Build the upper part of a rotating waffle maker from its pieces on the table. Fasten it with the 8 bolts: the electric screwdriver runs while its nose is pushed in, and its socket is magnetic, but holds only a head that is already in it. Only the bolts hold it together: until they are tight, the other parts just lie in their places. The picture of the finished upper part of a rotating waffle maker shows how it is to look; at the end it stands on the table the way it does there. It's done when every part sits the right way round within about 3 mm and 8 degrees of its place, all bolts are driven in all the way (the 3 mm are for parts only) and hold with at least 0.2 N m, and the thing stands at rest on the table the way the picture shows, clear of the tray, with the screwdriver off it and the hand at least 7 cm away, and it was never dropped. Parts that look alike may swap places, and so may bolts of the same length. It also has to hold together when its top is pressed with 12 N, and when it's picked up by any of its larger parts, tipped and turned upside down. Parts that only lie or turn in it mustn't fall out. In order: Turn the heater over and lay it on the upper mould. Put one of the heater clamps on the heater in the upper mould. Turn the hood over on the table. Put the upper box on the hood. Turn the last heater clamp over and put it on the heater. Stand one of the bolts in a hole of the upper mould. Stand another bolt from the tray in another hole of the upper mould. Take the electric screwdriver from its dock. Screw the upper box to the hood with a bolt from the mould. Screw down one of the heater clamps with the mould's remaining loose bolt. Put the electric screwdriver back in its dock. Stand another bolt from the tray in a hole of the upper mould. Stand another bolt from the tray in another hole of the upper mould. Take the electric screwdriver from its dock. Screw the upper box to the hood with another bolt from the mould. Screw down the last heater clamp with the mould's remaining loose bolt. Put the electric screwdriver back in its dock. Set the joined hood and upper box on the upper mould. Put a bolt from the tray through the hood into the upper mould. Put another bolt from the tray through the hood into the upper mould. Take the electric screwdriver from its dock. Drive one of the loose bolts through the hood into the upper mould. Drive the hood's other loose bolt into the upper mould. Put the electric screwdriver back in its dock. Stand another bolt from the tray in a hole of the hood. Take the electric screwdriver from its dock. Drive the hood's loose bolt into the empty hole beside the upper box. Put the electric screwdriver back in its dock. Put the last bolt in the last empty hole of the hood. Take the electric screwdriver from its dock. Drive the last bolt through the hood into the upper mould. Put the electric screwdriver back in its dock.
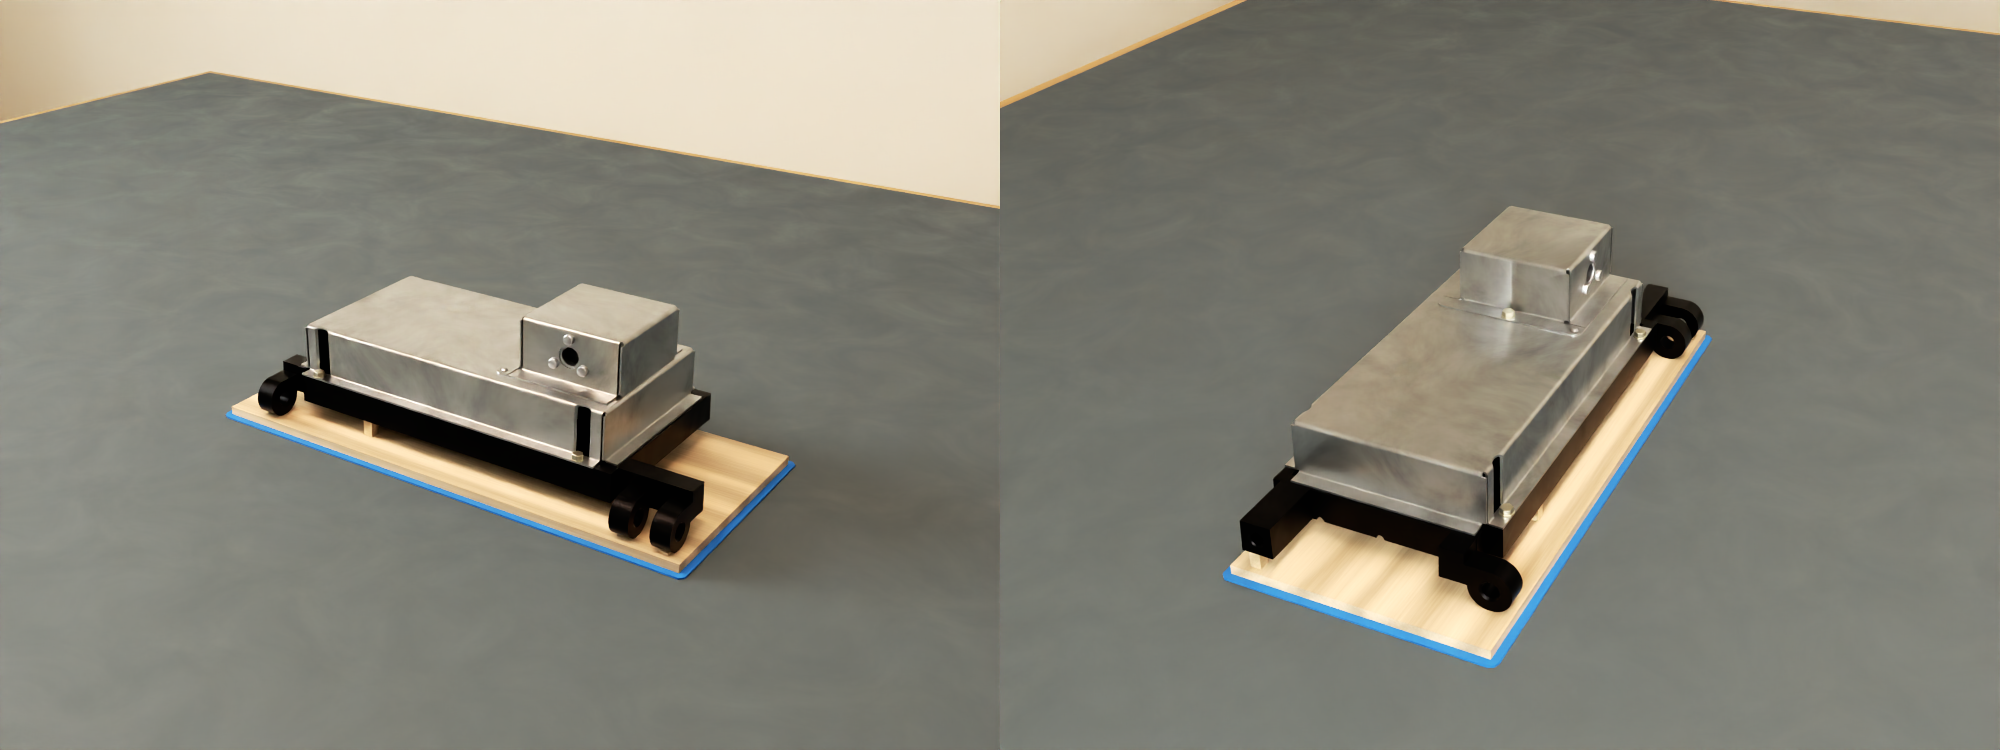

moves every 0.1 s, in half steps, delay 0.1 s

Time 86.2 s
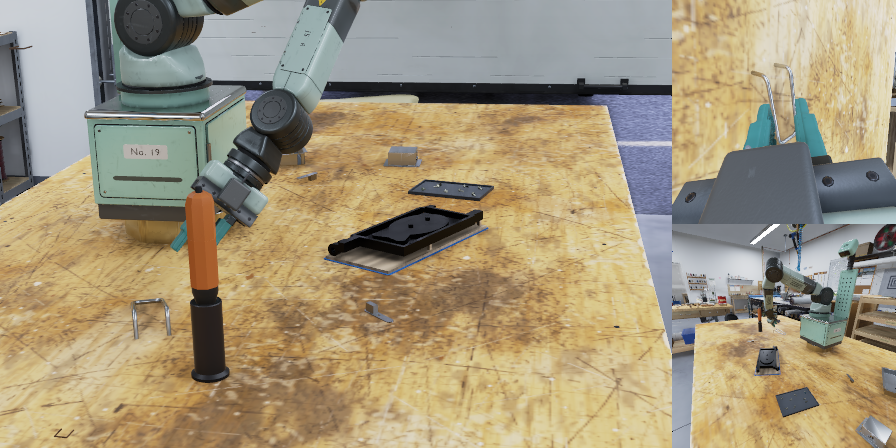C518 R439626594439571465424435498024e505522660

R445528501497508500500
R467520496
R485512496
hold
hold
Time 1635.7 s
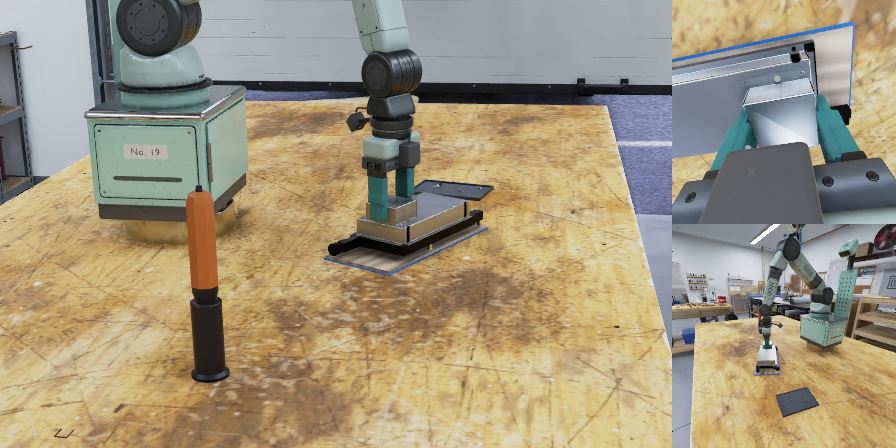C518 R521632663499600500437500422059e497497681

R500500500501500498500
hold
hold
hold
hold
hold
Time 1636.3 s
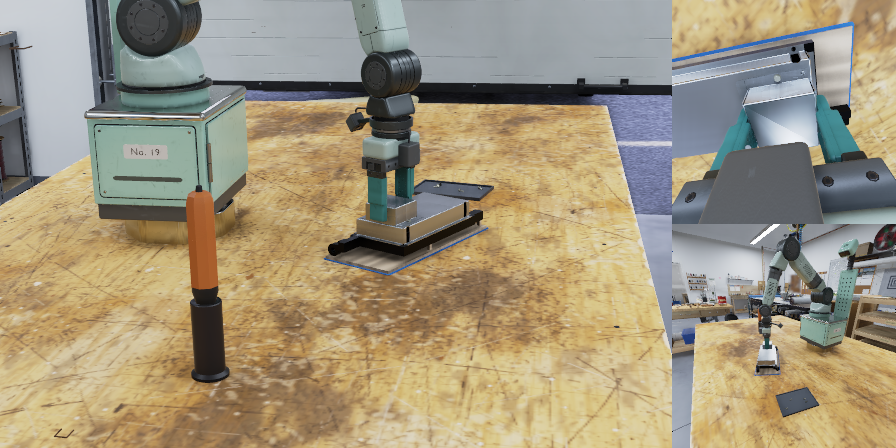C518 R521632663499600500437500423059e497497681

hold
hold
hold
hold
hold
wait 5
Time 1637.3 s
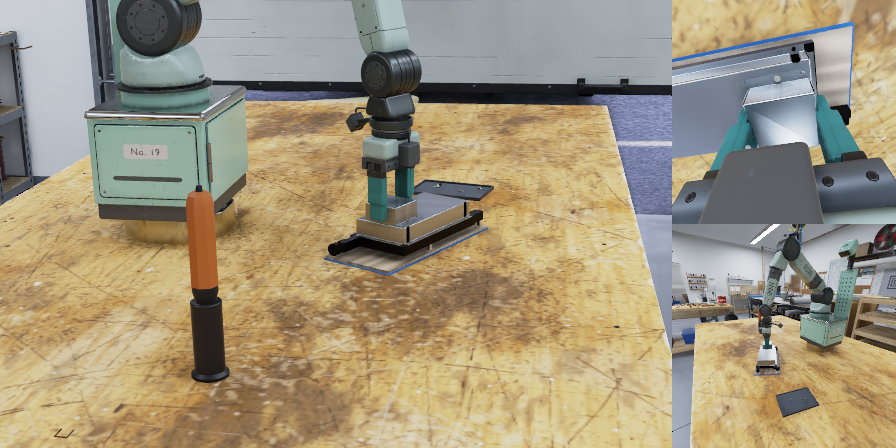C518 R521632663499600500437500423059e497497681

R500500500
hold
hold
hold
hold
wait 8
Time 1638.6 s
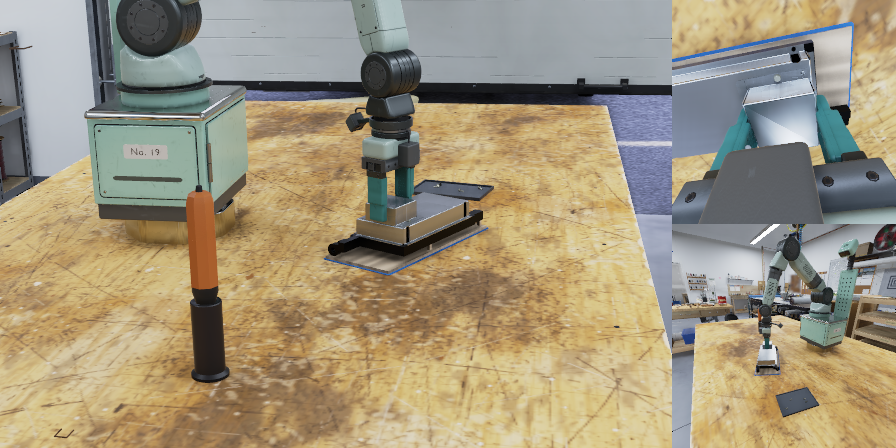C518 R521632663499600500437500423059e497497681

hold
hold
hold
hold
hold
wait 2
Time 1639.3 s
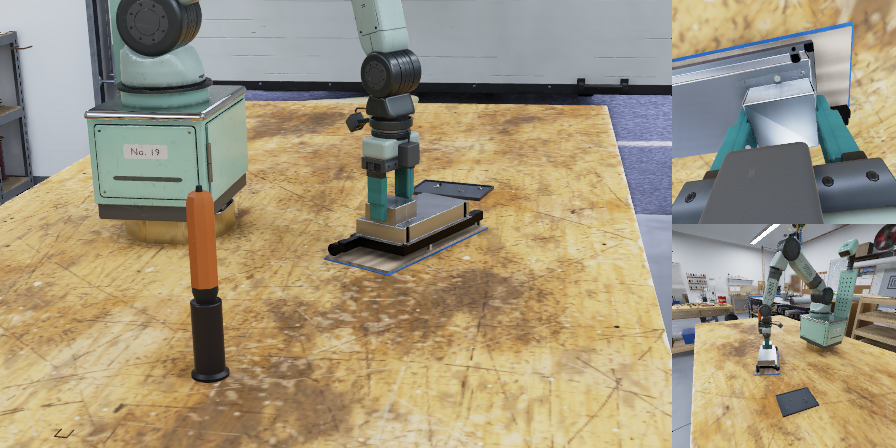C518 R521632663499600500437500423059e497497681

hold
hold
hold
hold
hold
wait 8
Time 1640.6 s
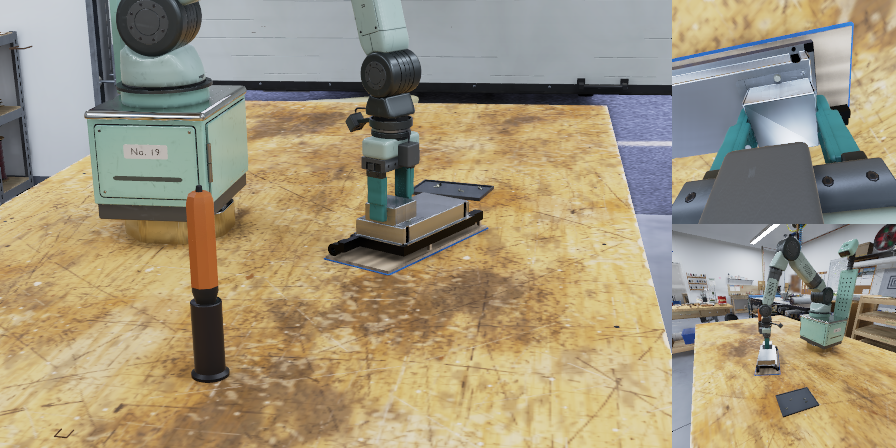C518 R521632663499600500437500423059e497497681

hold
hold
hold
hold
hold
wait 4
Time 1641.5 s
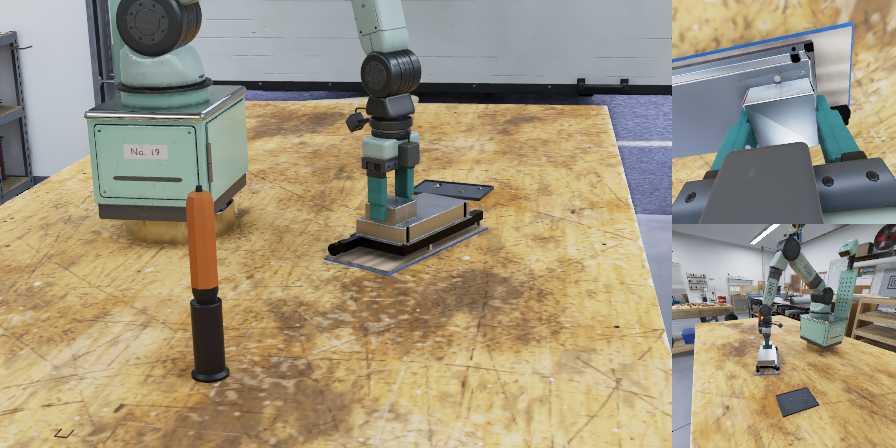C518 R521632663499600500437500423059e497497681

hold
hold
hold
hold
hold
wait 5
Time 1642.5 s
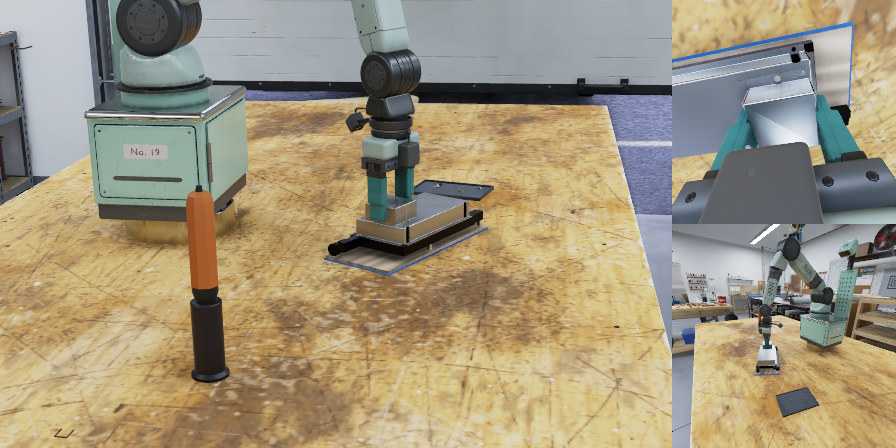C518 R521632663499600500437500422059e497497681

hold
hold
hold
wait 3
R500500500502500501500
hold
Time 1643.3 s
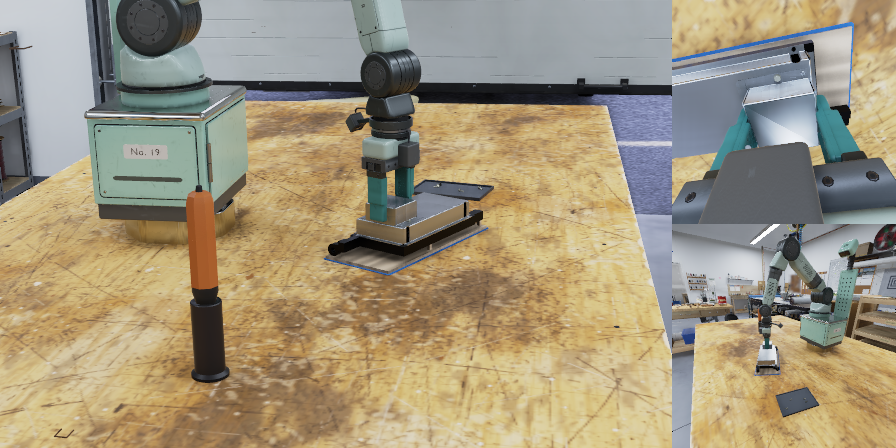C518 R521632663499600500437500422059e497497681

hold
hold
hold
hold
hold
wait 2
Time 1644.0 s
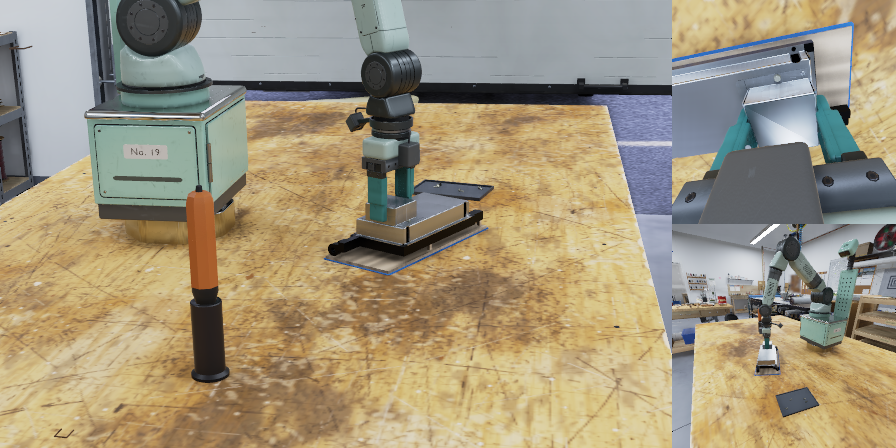C518 R521632663499600501437500422059e497497681

hold
hold
hold
hold
hold
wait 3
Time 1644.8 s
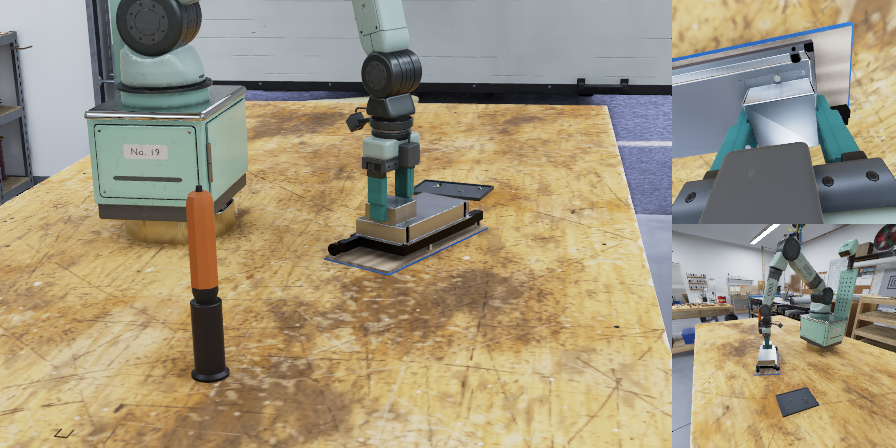C518 R521632663499600501437500422059e497497681

hold
hold
hold
hold
hold
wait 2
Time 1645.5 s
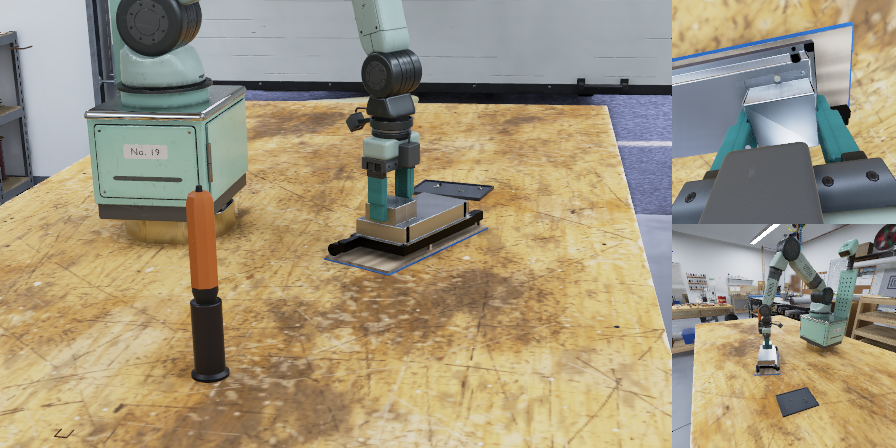C518 R521632663499600501437500422059e497497681

hold
hold
hold
hold
hold
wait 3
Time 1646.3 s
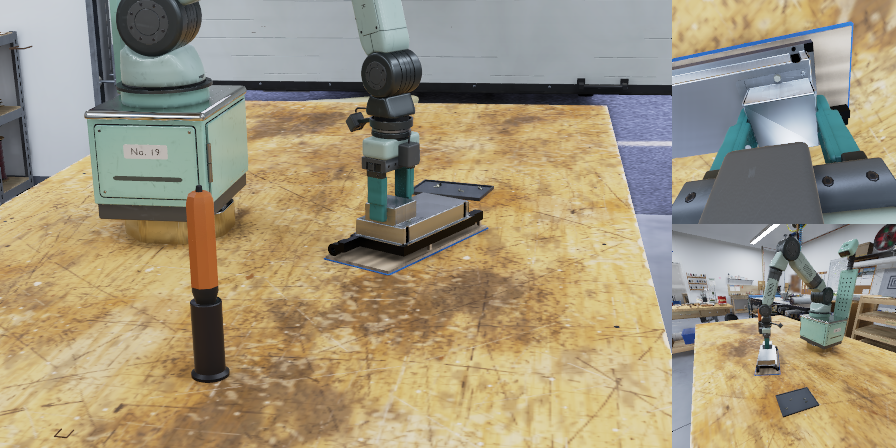C518 R521632663499600500437500422059e497497681

hold
hold
hold
hold
hold
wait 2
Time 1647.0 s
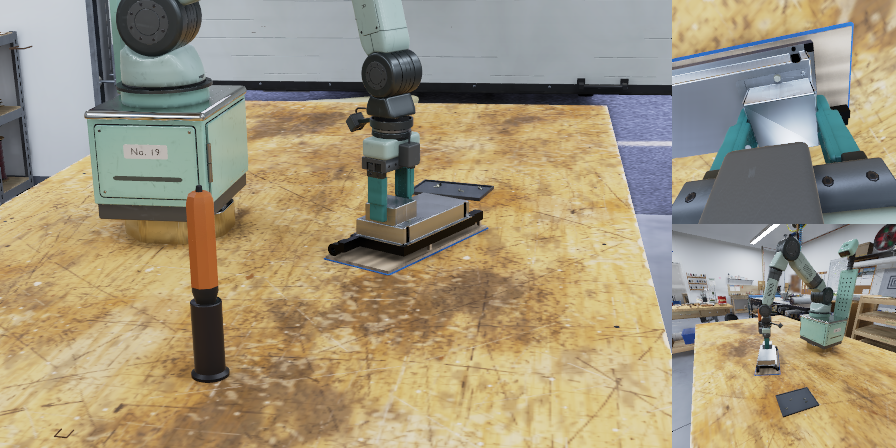C518 R521632663499600500437500422059e497497681

hold
hold
hold
hold
hold
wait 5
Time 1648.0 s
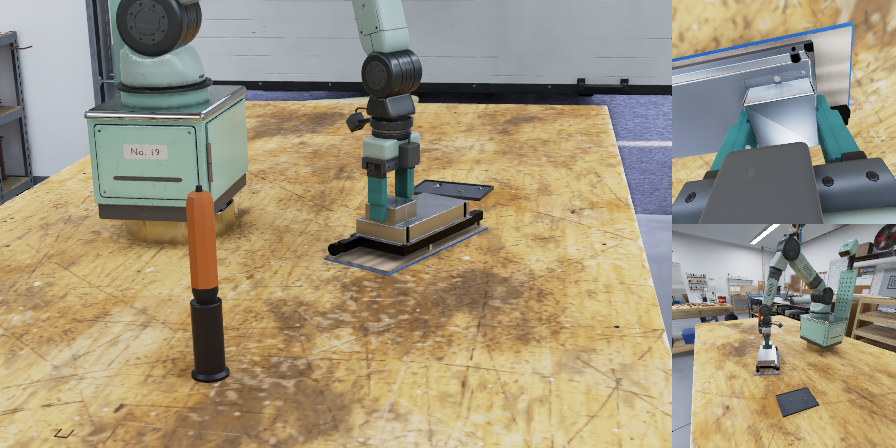C518 R521632663499600501437500422059e497497681

hold
hold
hold
hold
hold
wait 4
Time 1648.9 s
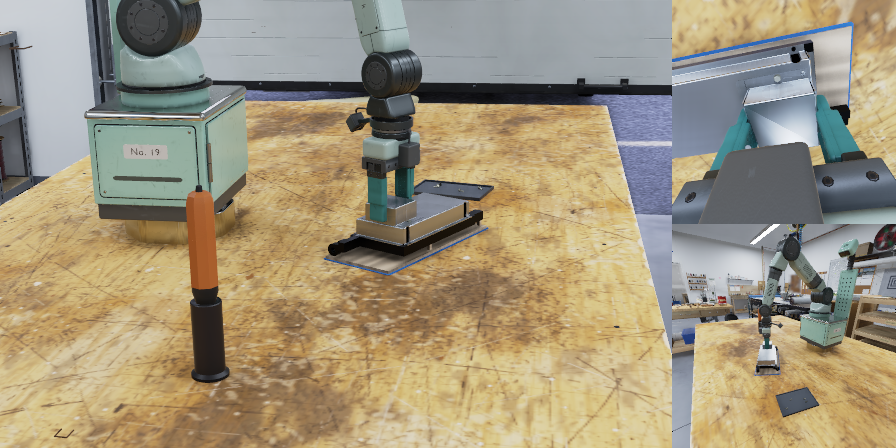C518 R521632663499600501437500422059e497497681

hold
hold
hold
hold
hold
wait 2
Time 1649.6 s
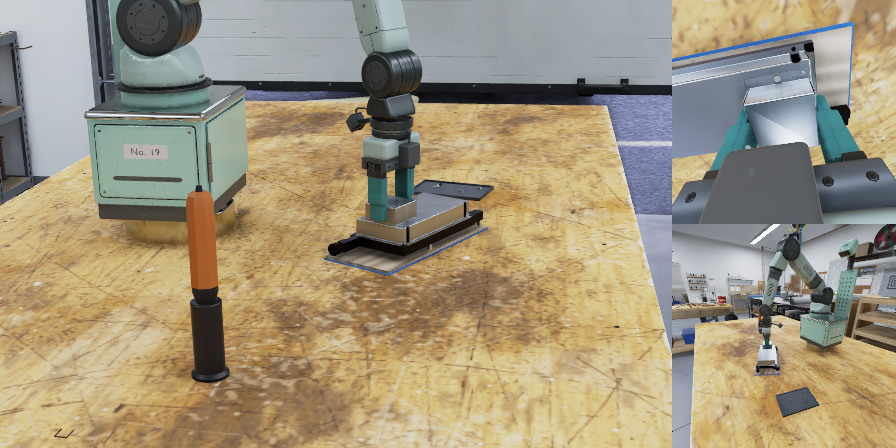C518 R521632663499600500437500422059e497497681

hold
hold
R500500503
hold
hold
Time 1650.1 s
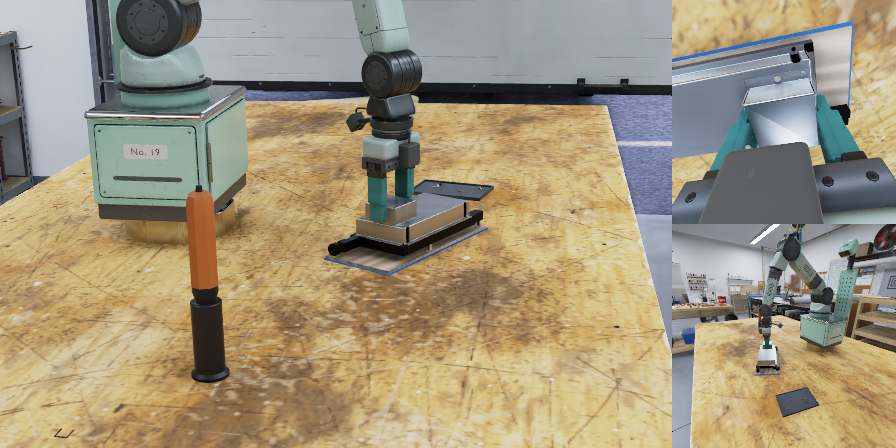C518 R521632663499600500437500422059e498497681

hold
R501500498
hold
hold
hold
hold
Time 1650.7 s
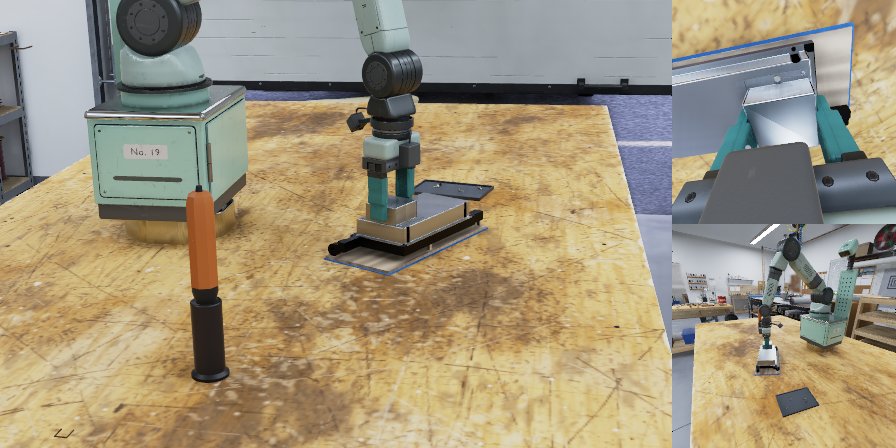C518 R521632663499600500437499423059e498497681

hold
hold
hold
hold
hold
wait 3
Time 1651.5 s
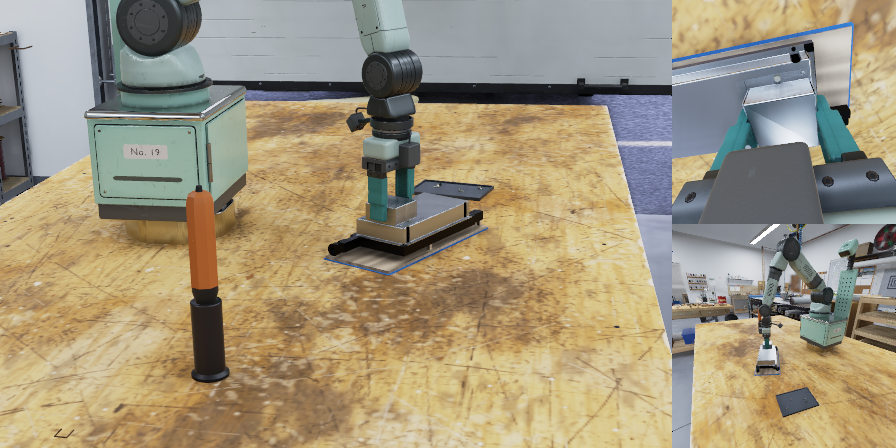C518 R521632663499600500437500423059e498497681

hold
hold
hold
hold
hold
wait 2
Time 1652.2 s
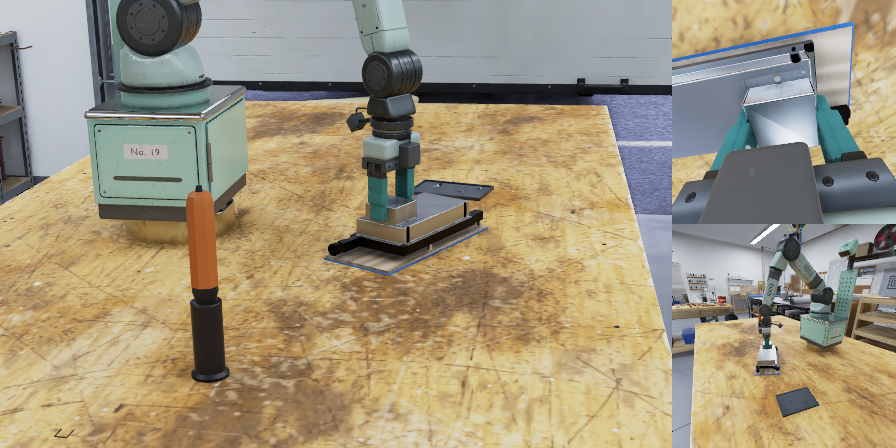C518 R521632663499600500437500422059e498497681

hold
R499500502
hold
hold
hold
hold
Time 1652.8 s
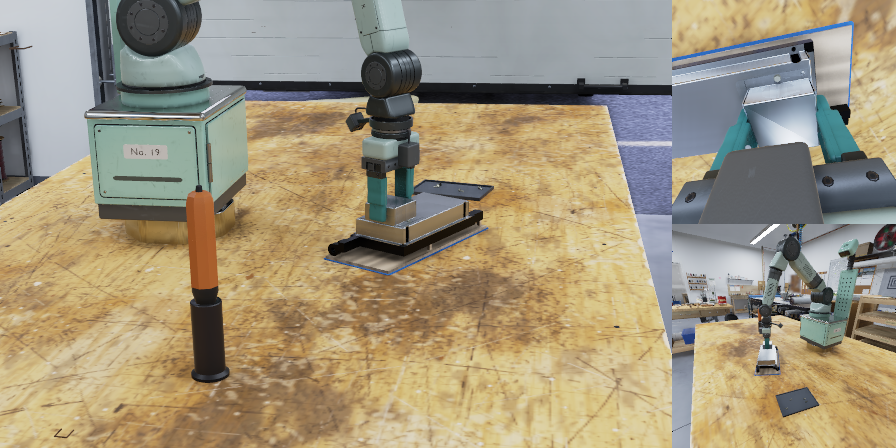C518 R521632663499600500437500422059e497497681

R501500498
hold
hold
hold
hold
